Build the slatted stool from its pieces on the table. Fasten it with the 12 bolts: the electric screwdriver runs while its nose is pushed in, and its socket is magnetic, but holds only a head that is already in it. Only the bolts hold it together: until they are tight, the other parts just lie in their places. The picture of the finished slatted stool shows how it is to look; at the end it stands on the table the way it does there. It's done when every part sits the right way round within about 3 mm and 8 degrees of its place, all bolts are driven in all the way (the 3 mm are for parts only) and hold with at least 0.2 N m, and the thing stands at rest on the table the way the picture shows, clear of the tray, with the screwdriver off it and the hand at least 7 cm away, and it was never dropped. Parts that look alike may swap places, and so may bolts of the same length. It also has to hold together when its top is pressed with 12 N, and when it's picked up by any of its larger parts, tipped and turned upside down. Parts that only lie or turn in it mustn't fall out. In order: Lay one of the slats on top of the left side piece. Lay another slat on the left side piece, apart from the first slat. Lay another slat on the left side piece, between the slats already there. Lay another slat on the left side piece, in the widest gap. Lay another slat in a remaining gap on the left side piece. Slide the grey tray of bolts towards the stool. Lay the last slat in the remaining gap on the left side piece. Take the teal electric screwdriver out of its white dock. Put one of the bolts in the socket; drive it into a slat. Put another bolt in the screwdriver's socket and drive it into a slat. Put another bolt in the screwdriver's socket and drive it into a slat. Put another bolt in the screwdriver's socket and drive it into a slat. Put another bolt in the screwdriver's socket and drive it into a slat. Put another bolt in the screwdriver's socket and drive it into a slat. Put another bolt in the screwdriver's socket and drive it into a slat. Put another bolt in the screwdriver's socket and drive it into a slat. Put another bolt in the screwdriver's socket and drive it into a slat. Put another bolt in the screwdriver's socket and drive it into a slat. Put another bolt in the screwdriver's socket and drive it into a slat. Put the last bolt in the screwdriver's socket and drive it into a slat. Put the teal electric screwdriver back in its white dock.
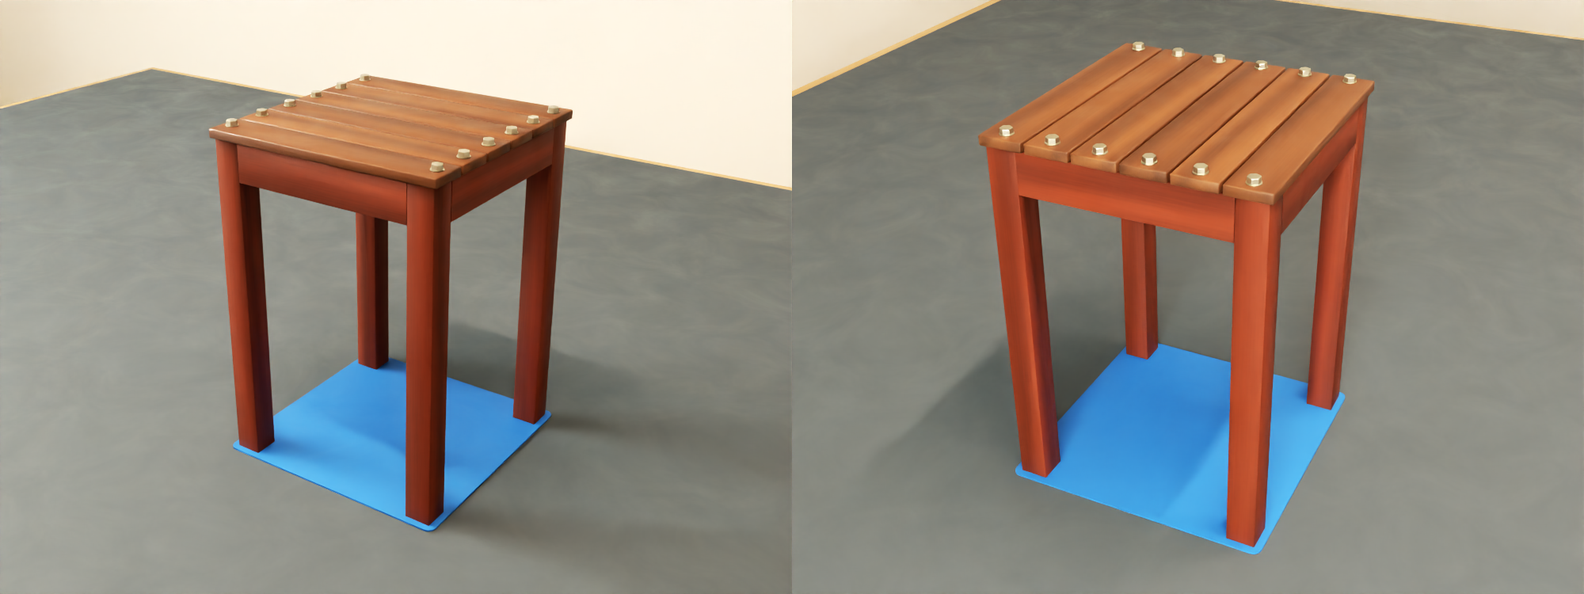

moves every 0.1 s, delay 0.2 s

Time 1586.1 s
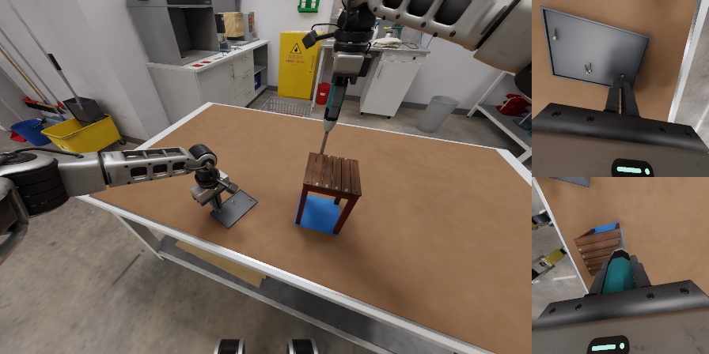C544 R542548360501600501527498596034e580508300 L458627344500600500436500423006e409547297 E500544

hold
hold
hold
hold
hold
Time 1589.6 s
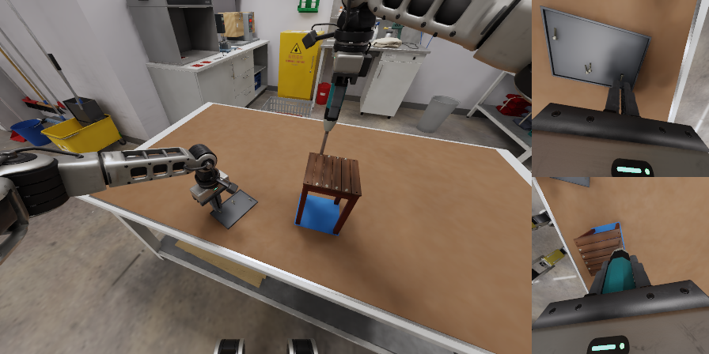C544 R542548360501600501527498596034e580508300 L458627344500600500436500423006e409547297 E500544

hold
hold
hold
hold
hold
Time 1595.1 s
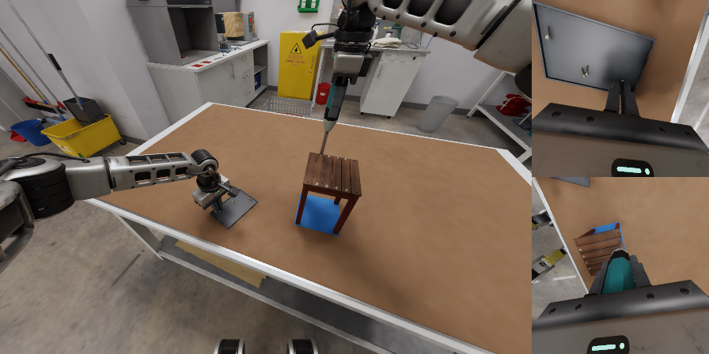C544 R542548360501600501527498596034e580508300 L458631343500600500438500422005e410549296 E500544

hold
hold
L500501500500500500495
R500504500
hold
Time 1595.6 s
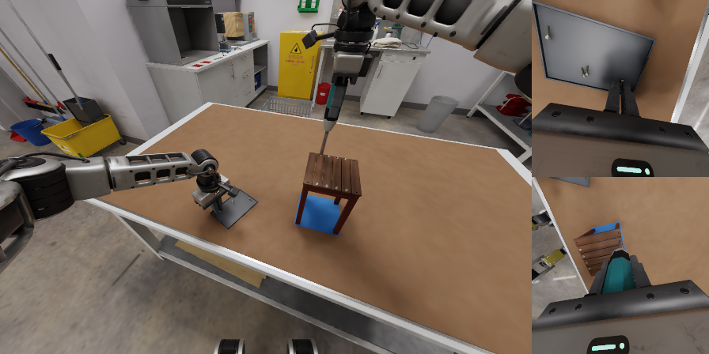C544 R542548360501600501527498596034e580508300 L458631343500600500438500422005e410549297 E500544

R500505500
hold
hold
R500505500
hold
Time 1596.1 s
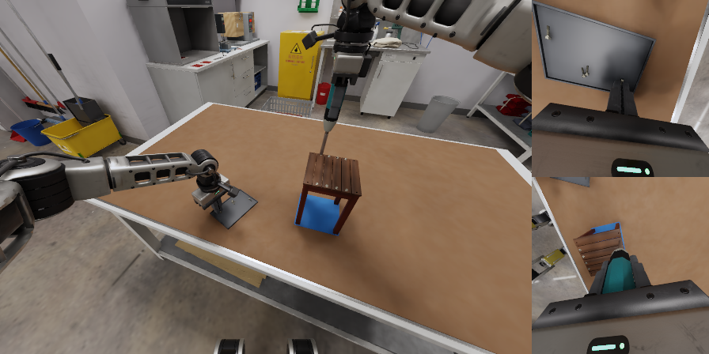C544 R542548360501600501527498596034e580508300 L458631343500600500438500422002e410549297 E500544

R500505500
R500506500 L500499500
L500497500
L500494501
L501491501
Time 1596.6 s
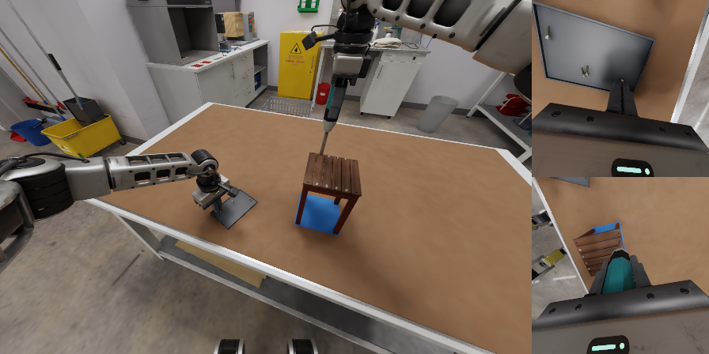C544 R542549360501600501527498596034e580508300 L458630343500600500438500422002e410549296 E500544

R500505500 L502488501499499499500
L505486501498499497500
L510484500496498494500
L517482499495498490500
L524481498493497487500
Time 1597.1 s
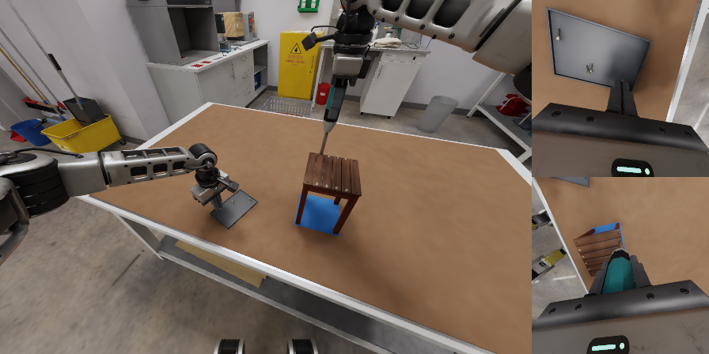C544 R542549360501600501527498596034e580508300 L459624343503600498439500421002e409547297 E500544

L528480497492496485500
L531478497491496484500
L531477498491496483500
L530477497491496483500
L530478497492496483500
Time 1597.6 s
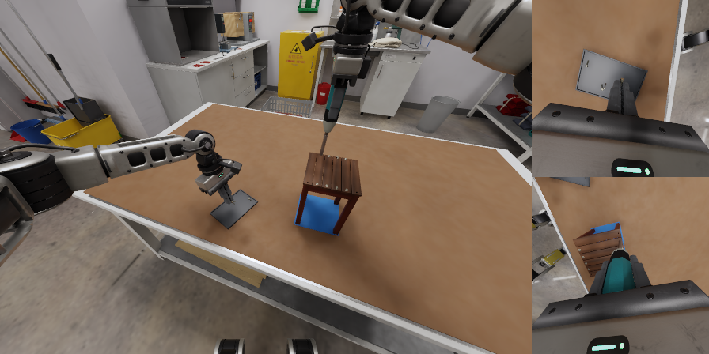C544 R542549360501600501527498596034e580508300 L475612342532593484446505416002e410548297 E500544

L530477497492496483500
L530476498491496483500
L529476498491496483500
L529477497491496483500
L529476497491495483500
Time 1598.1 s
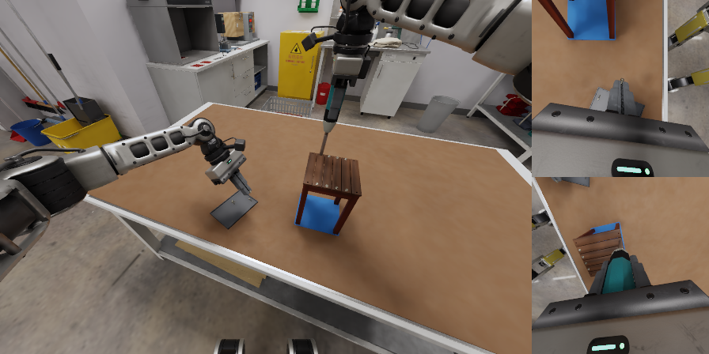C544 R542549360501600501526498597034e580508300 L489600341558578475453506412002e414551298 E500544

L529476498491495483500
L528475499492496483500
L528476499492496484500
L529476500491496484500
L529476500491496483500
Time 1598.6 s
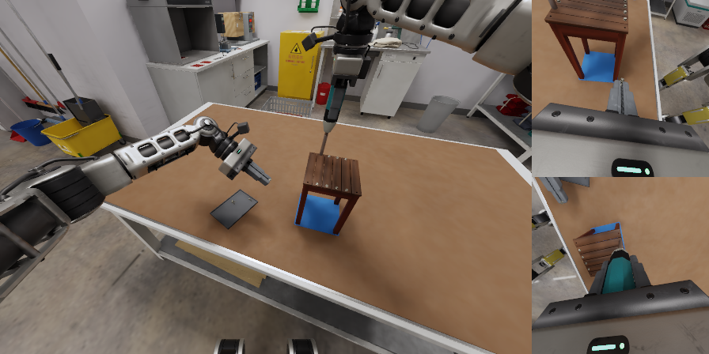C544 R542549360501600501527498596034e580508300 L506586339582548470463505407002e418557298 E500544

L529479498492496484500
L529484497493496487500
L527491496495497490500
L525498496496498493500
L521504496498499496500
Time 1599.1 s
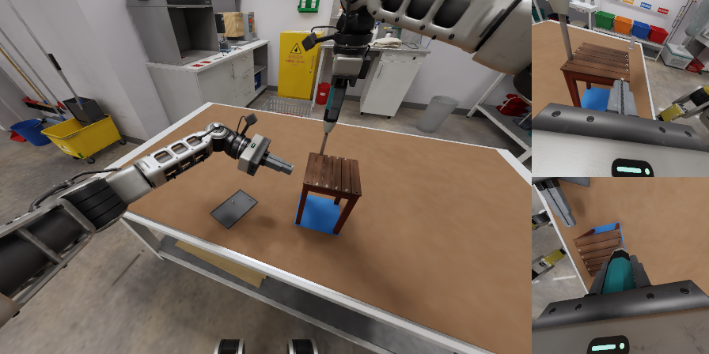C544 R542549360501600501527498596034e580508300 L522576338593521471470500405002e426564297 E500544

L515507496
L508507498
L504505499
L501504500
L500504500
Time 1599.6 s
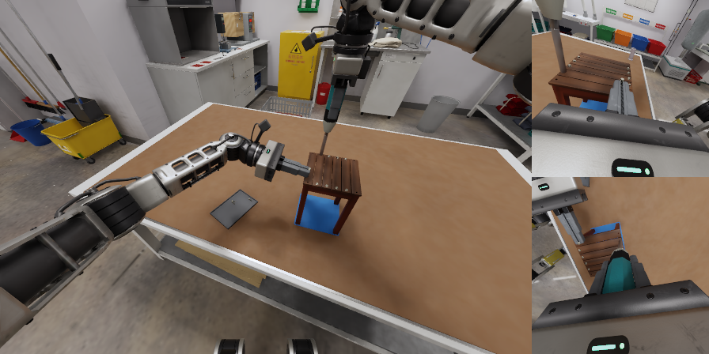C544 R542549360501600501527498596034e580508300 L529578336594517471471500404002e431566297 E500544

L499503499
L500503499
hold
hold
L500503500
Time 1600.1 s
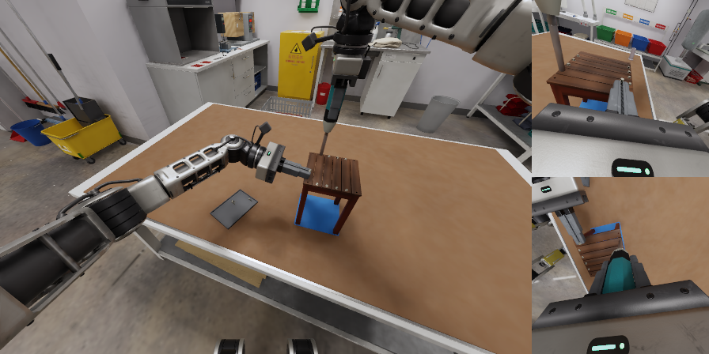C544 R542549360501600502527498596034e580508300 L529579336594517471471500404002e431567297 E500544

hold
hold
hold
hold
hold
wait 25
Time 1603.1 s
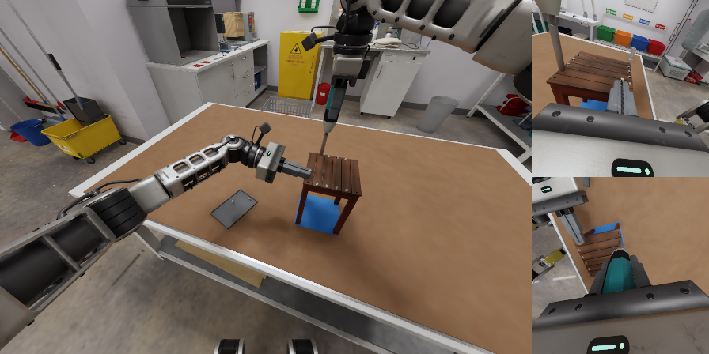C544 R542549360501600502527498596034e580508300 L529579336594517471471500404002e431567297 E500544

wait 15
R500503500
R500502500
R500500499
R500499499
R500498499
R500494500
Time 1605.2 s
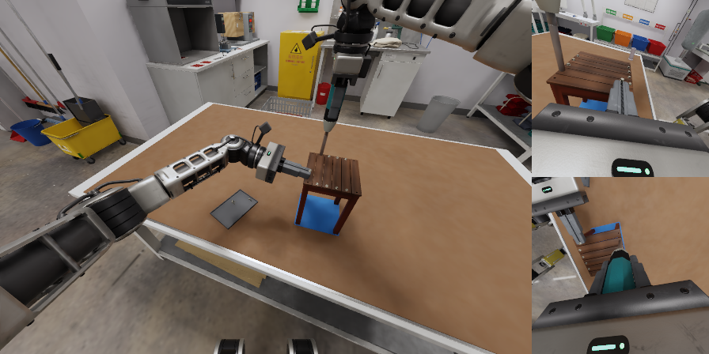C544 R542548360501600502527498596034e580508300 L529579336594517471471500404002e431567297 E500544

R499488498
R497482494
R495481489
R491483482
R486486474
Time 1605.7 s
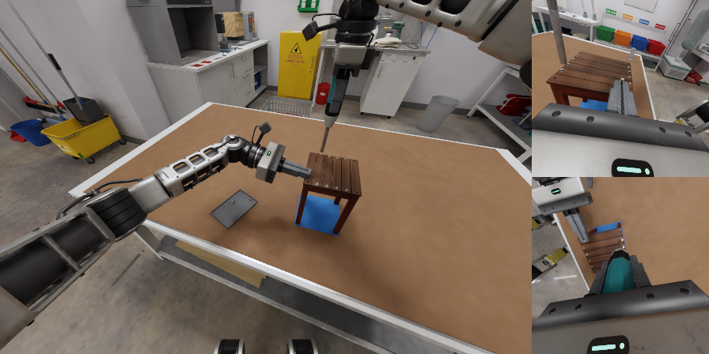C544 R541543357501600501527499596034e580505299 L529579336594517471471500404002e431567297 E500544

R481491467499500500500
R480496465
R482498468
R486500475
R490502483499500501500
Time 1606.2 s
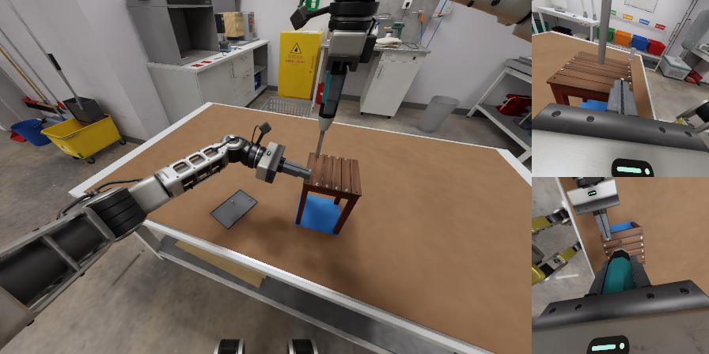C544 R531539340501600501527499596034e584502296 L529579336594517471471500404002e431567297 E500544

R494503490
R498503496
R500503500
R500502501
R500501500
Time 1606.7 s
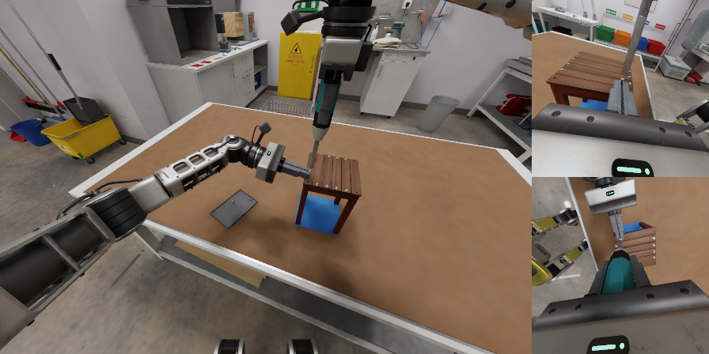C544 R529540336500600500527500596034e586503296 L529579336594517471471500404002e431567297 E500544

R500500500
hold
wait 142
R499500500
R499501499501500499500
R498501499
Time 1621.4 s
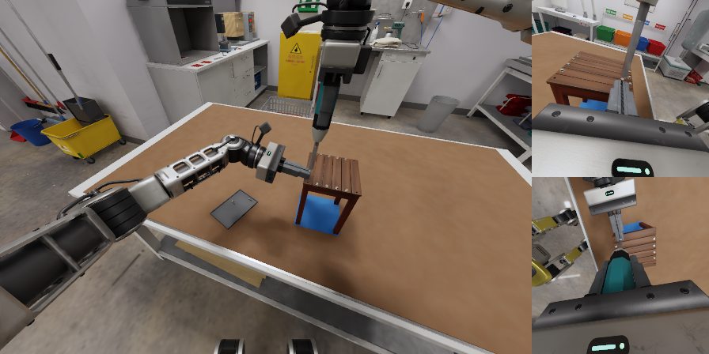C544 R528541336500600500527500596034e586503296 L529579336594517471471500404002e431567297 E500544

hold
R500499500
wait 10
R500500500
R500502500
R500504500
